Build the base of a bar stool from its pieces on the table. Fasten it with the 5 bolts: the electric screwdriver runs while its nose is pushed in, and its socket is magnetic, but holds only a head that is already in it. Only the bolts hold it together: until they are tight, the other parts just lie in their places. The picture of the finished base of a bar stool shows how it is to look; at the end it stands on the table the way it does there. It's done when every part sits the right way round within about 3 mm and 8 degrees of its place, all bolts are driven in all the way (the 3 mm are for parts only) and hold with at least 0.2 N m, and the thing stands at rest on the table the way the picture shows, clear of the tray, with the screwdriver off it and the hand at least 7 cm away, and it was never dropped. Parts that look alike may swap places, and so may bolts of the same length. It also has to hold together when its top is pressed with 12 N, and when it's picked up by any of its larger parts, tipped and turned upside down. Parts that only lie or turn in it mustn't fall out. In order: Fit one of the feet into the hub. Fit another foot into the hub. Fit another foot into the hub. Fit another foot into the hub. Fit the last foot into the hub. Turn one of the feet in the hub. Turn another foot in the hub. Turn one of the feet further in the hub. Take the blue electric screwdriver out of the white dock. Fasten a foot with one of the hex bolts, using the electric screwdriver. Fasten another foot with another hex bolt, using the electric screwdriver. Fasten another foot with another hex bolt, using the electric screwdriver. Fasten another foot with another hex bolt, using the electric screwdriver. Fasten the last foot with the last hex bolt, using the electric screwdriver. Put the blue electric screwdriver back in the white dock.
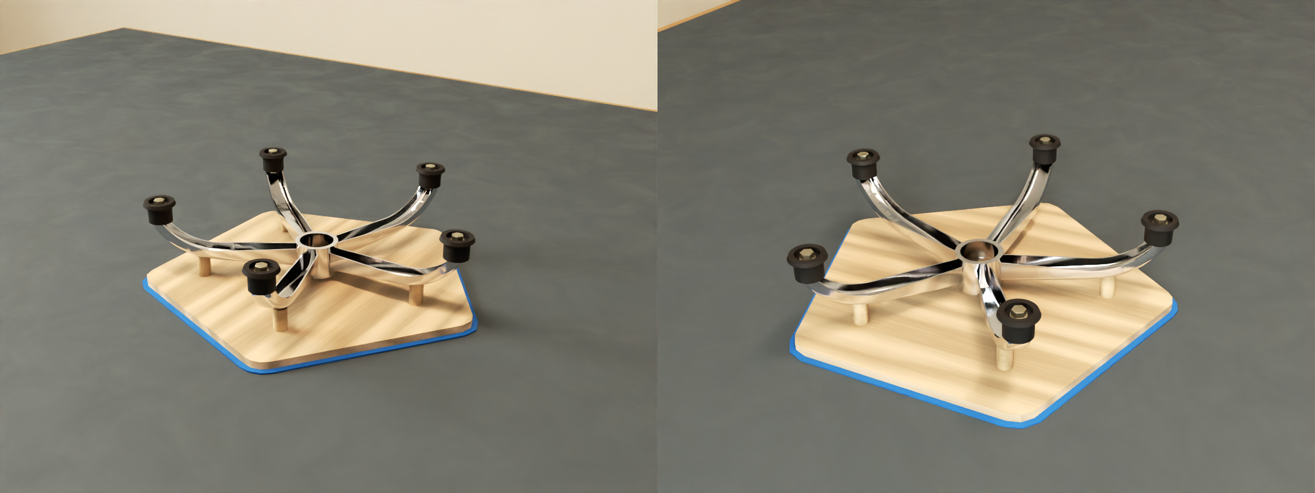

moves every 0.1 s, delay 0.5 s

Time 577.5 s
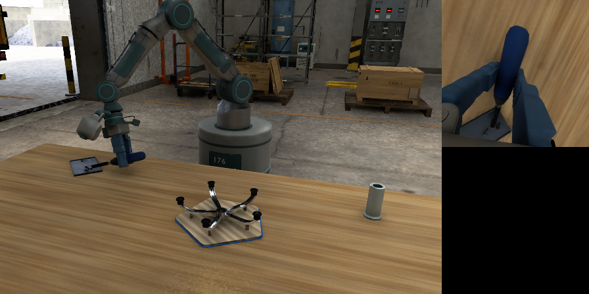C520 R421618528522593470482474405028e461493589

R505499501500499500500
R504499500
R502498501
hold
hold
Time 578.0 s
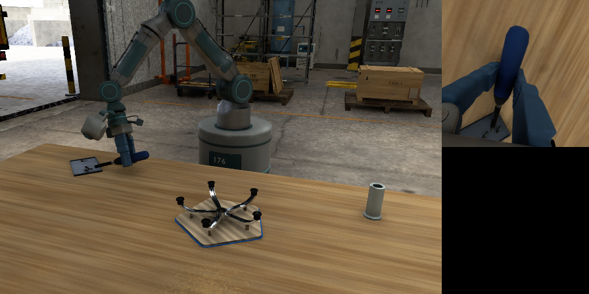C520 R424618529523593471485474405028e463492589

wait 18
R500499500
R499499500
R497500500
R496500501
R496501502
R496501502
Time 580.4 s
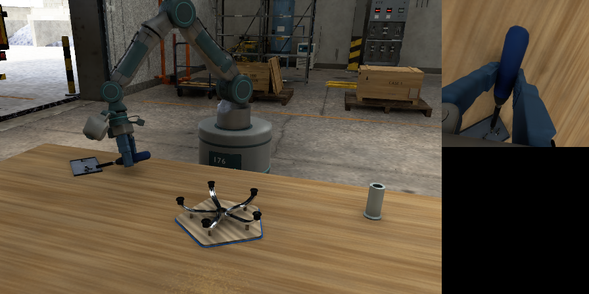C520 R425619529524593471486474404028e463492589

R497500501
R497499501
R498499501
R499499501
R499499501
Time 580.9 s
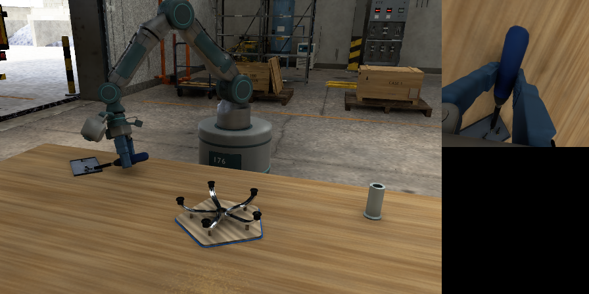C520 R423620529524593471486474404028e462493589

R499498501
hold
R501498501
hold
hold
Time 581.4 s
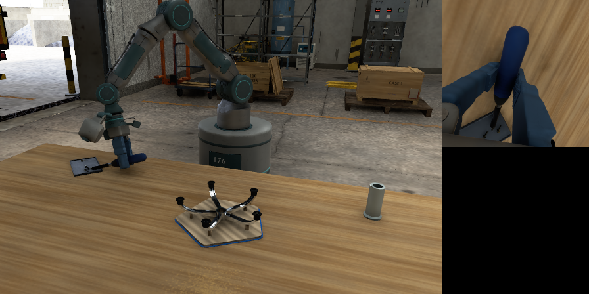C520 R421621529523593471486474404028e461494589

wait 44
R500499500
R500500499
R500500499
hold
R500499500
R500498500
hold
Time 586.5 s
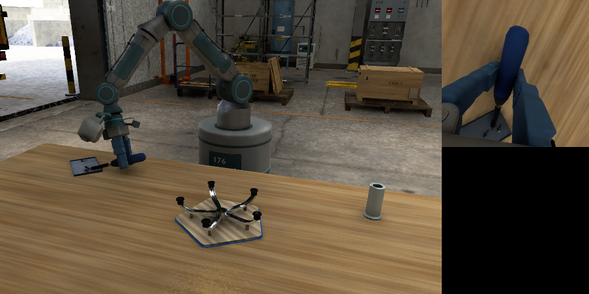C520 R420621530523593471486474404028e460494589

R501499500
R501499500500500499500
hold
hold
hold
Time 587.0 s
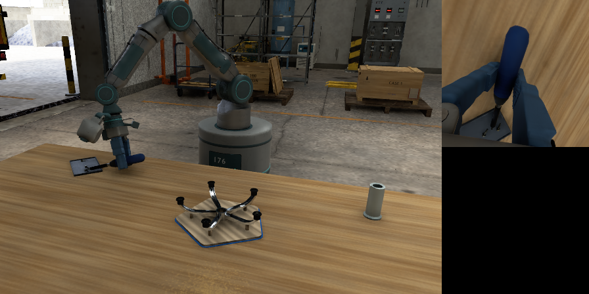C520 R419621529522593471486474404028e460495588

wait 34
R500497501500500497500
R499495501500500496500
R499495501499500495500
R499496500499501496500
R499496500500501496500
R499495500500500495500
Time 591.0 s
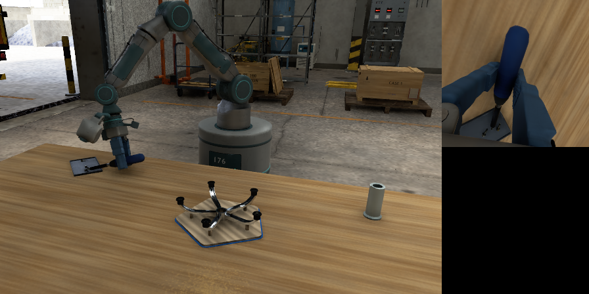C520 R419621529522593472486474404028e460495588

R499494501499500495500
R499494500499500495500
R499494500500500495500
R499495500500501496500
R499495500499501496500
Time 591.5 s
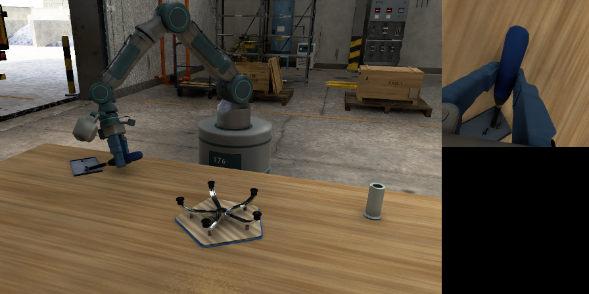C520 R418619529528592471484475405028e458496589

R499495500499500496500
hold
hold
hold
hold
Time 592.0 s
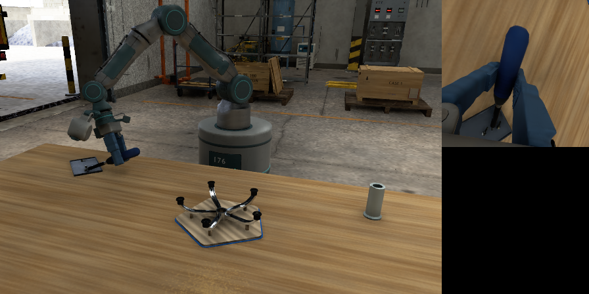C520 R417617529534589471481476405028e455498589

hold
hold
hold
hold
hold
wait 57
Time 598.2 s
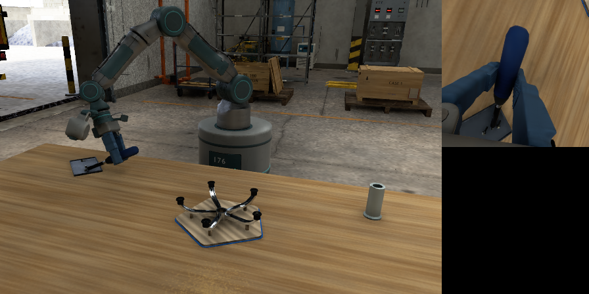C520 R416616529536588470481476405028e454499589

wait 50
R501498501
R501495501
R502492500500501498500
R506486494499501497500
R512480487498501496500
R520477479498503493500
R526478472497504490500
R529478467496504488500
R529477464495505487500
R529476464495505486500
R529476465495505486500
